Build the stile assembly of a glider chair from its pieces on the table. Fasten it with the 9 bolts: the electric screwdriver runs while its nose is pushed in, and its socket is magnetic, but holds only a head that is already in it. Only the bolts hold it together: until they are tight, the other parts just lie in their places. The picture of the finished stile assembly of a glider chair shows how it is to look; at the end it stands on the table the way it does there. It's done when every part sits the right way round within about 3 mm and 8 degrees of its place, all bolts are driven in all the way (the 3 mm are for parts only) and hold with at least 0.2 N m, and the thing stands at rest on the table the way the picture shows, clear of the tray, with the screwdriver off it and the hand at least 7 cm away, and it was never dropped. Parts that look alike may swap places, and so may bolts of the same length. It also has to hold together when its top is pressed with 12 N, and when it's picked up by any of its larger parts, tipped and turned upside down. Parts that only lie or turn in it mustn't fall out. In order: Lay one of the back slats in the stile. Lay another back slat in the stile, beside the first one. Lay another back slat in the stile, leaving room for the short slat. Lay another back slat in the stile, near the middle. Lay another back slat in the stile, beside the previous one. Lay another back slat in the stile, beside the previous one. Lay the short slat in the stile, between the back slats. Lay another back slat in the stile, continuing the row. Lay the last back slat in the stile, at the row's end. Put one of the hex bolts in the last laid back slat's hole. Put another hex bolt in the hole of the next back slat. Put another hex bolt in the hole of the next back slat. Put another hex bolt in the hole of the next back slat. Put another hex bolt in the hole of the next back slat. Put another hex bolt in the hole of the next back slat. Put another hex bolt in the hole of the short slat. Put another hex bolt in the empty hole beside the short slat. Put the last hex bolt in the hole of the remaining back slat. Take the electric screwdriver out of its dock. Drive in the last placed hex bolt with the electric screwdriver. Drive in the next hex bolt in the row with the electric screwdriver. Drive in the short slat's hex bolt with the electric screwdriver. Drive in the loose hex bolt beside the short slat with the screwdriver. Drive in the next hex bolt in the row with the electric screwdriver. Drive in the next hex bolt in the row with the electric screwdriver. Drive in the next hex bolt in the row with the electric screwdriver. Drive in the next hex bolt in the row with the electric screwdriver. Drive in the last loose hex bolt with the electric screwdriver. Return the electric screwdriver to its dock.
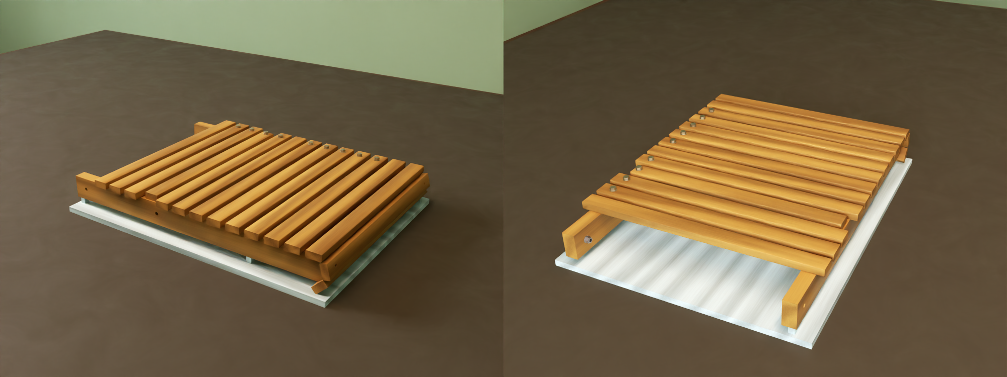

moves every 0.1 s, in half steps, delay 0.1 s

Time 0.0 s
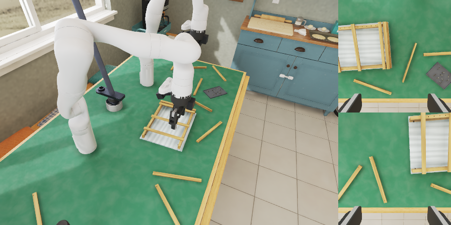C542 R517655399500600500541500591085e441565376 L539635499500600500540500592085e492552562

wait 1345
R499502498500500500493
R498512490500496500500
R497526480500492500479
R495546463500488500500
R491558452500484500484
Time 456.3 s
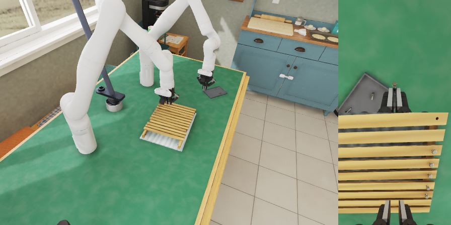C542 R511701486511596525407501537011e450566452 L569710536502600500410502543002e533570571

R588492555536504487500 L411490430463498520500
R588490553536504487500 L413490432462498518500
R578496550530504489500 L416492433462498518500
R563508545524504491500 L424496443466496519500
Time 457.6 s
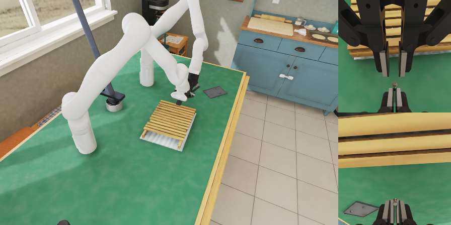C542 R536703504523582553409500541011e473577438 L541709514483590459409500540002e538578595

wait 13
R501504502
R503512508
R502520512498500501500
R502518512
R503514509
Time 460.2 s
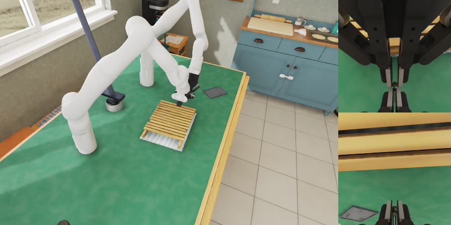C542 R537708507523582552409500541006e476581440 L541709514483590459409500540002e538578595

hold
hold
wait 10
L500500500500500500503
hold
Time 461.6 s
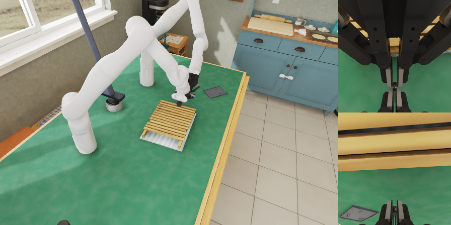C542 R537708507523582552409500541006e476581440 L541709514483590459409500540002e538578595

hold
hold
L501500502
L502490506
R500498500 L503478509
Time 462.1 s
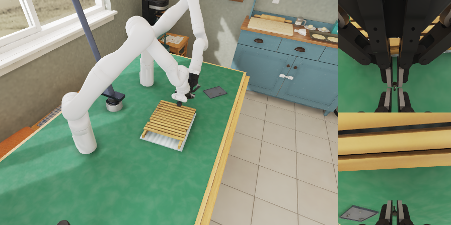C542 R537708507523582552409500541006e476581440 L541709514482590459409500540008e538578595

R497486491 L506472511
R490472478 L507476512
R468468460492500503500 L517488517504502499500
R441476445483498506500 L534500524507504495500
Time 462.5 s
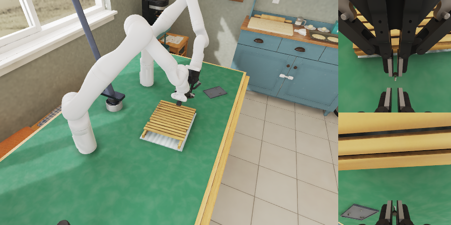C542 R536705505523582552409500541006e474578439 L542704516483590460408501540008e533575598

R420484438476496509500 L560508536514506491500
R417488430472498510500 L577508548519510487500
R413492430470496511500 L588508555520512486500
R412494428470496511500 L588512561522514485500
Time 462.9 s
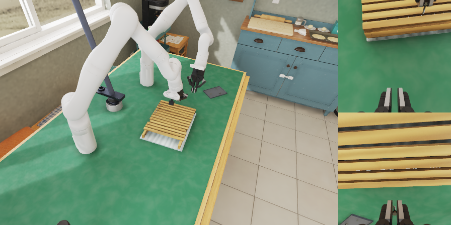C542 R521701493518590540408501539006e460569443 L553705523487594468411503545008e533574595

R411494426470496511500 L589514563524514485500
R414492423471496513500 L590514565524514485500
R416492422469496514500 L594512564525514487500
R417490424469496514500 L595514561525514487500
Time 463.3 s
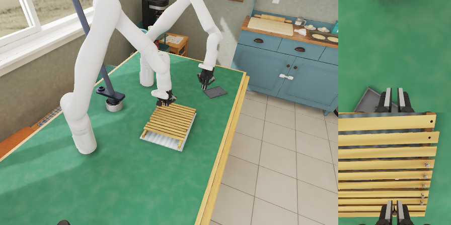C542 R503699477510597522407501536006e446562447 L572707536494599484416504554008e536575591

R423500435473496512500 L592518558523514487500
R432514442476498509500 L583522557522512490500
R454530461483498506500 L559528540516508492500
R481534483491498503500 L530532517509504495500
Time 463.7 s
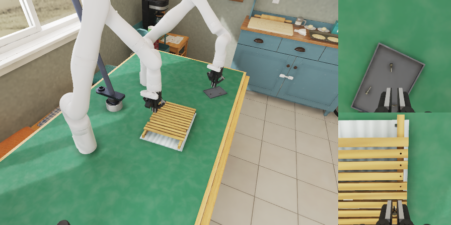C542 R487700463502600504406500534006e437559449 L590710549501600500422501562008e543580587

R495526498 L508526504506502498500
R498512501
L500502500
hold
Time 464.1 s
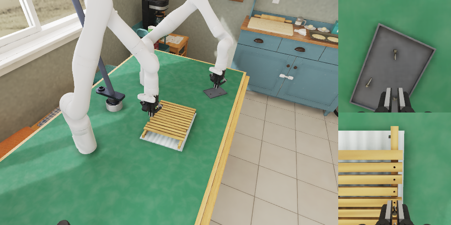C542 R484704461500600500406500534006e439561452 L594715551503600504423500564008e546582584

hold
hold
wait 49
L499498498500498500500
L499490498498482501500
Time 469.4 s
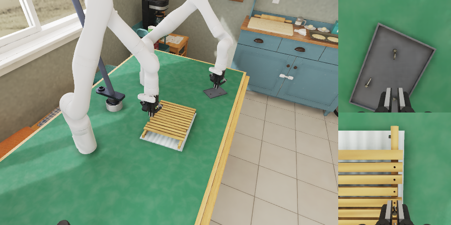C542 R484704461500600500406500534006e439561452 L594715551504600505423500563008e546582584

L497478499497464499500
L498466501497446499500
L495462498496432499500
L496460499496426499500
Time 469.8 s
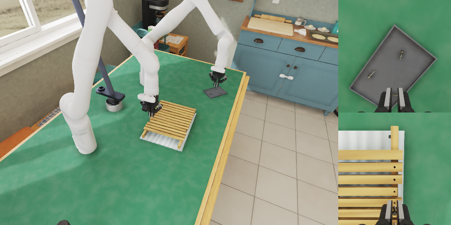C542 R484704461500600500406500534006e439561452 L594710551503600504407501538008e543579582

L495460498496428501500
L495458498496428501500
L496460501496428501500
L496464501496436501500
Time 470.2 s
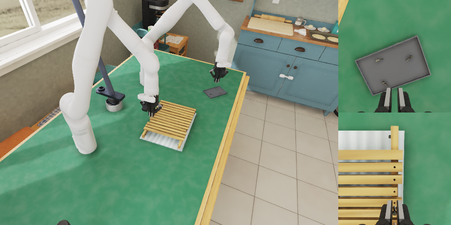C542 R484704461500600500406500534006e439561452 L593703551501600502400502491008e537573578

L498472501498452501500
L498482501498470501500
L498492501498486501500
hold
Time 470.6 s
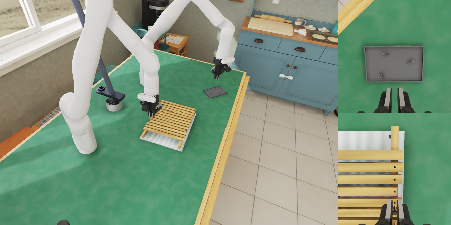C542 R484704461500600500406500534006e439561452 L592696551501600500411500455008e533570575

hold
hold
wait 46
L499500498502504499500
L499506496502516499500
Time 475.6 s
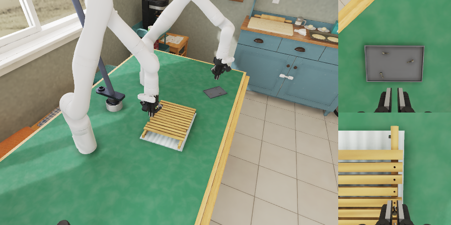C542 R484704461500600500406500534006e439561452 L592696551500600500411500454008e533570576

L497514491502532499500
L494524489502550499500
L492528484502564499500
L492530484504570499500
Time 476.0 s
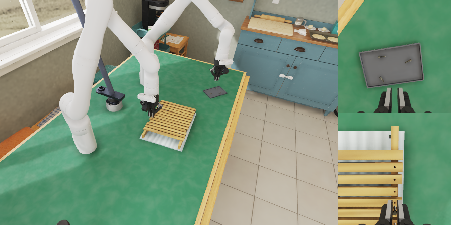C542 R484704461500600500406500534006e439561452 L591699550501600501403501475008e534571576

L493532481504574499500e522520513
L491532480504576501500
L491534482504576501500
L491536480504572501500
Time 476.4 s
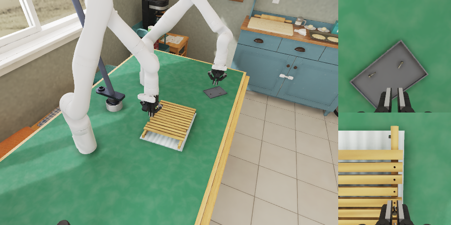C542 R484704461500600500406500534006e439561452 L590706546502600503404501528008e539575579

L490538484504562501500
L491534488502538499500
L499528496502516499500
L498516501500504500500
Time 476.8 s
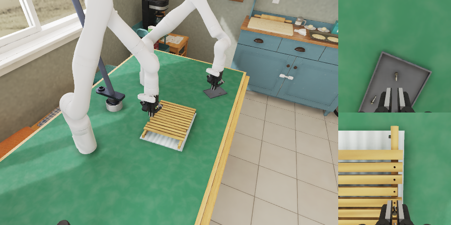C542 R484704461500600500406500534006e439561452 L588713542504600504425500566008e544579579

L499506498
hold
hold
hold
hold
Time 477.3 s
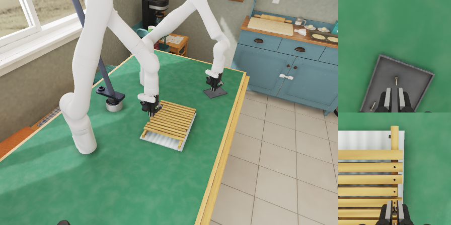C542 R484704461500600500406500534006e439561452 L588715542504600504426500567008e545580578

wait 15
R500504500 L501508502
R501512502 L499522504500498500500
R499516503502500499500 L498530505
R501516502 L499524503
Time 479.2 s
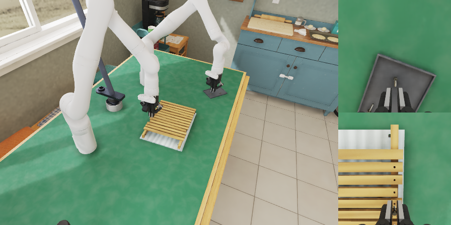C542 R484706461500600500406500534006e440562453 L587718543503600505425500567008e546581578

R503510501 L500514500
R501506504 L500512500
R501504504 L500508500
R501504502
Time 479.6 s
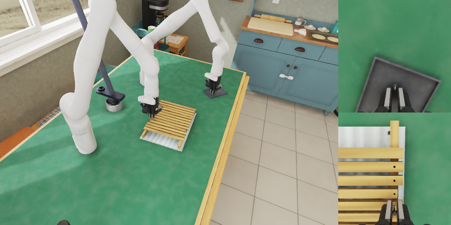C542 R485708462500600500406500534006e441563454 L587721543504600504425500567008e548583578

R500504500
R500506500
hold
hold
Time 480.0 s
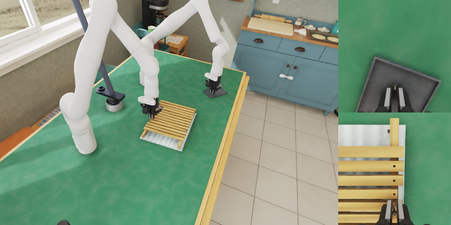C542 R485709462500600500406500533006e442563454 L587721543504600504425500567008e548583578

hold
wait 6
L500502500500498500497
R500502500
R499506498
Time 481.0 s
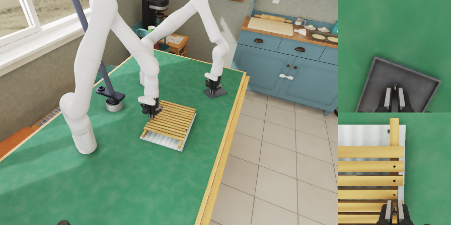C542 R485709462501600500406500533006e442563454 L587721543504600504425500566008e548583578

R499508498
R500508500500500500505
hold
R500502500
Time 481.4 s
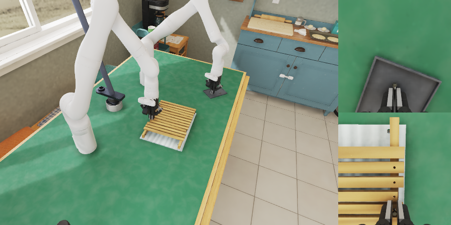C542 R485710462500600500406500534006e443564455 L587721543504600504425500566002e548583578

hold
hold
hold
hold
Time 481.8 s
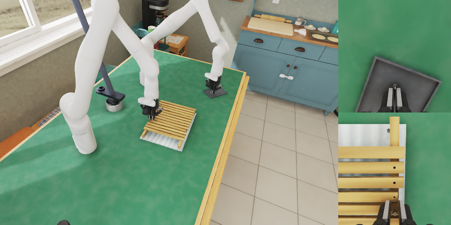C542 R485711462500600500406500534011e443564455 L587721543504600504425500566002e548583578

hold
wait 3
Re495502510 Le497496486
hold
hold
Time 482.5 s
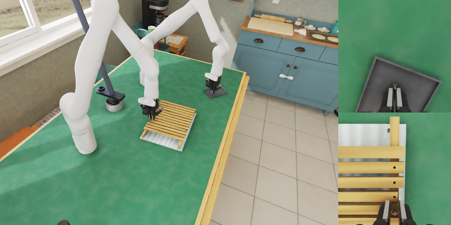C542 R485711462501600501406500533011e443564455 L588721543504600504425500566002e548583577

hold
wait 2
R500488500 L498488501
R500474500 L498472501
R500468500 L501458502
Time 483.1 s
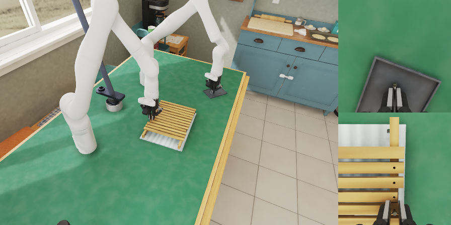C542 R484710462500600500406500534011e442564456 L587721543503600504425500566002e547582576

R500472500 L498462501
R512480510504502499500 L486474490492498503500
R527488522508502497500 L468486478486494507500
R543494535513502495500 L442494464475488513500
